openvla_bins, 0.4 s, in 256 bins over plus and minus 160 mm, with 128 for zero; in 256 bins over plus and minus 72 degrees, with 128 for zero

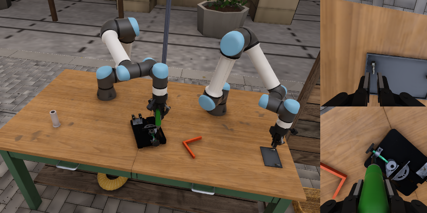R -7 45 1310, -3 80 59, -82 -37 45, 33. L 675 218 1401, -4 80 59, -2 59 -81, 11. Camera 1048, 3 -80 -60

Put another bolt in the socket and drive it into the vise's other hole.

128 131 130 128 128 128 70 128 128 128 128 128 128 33
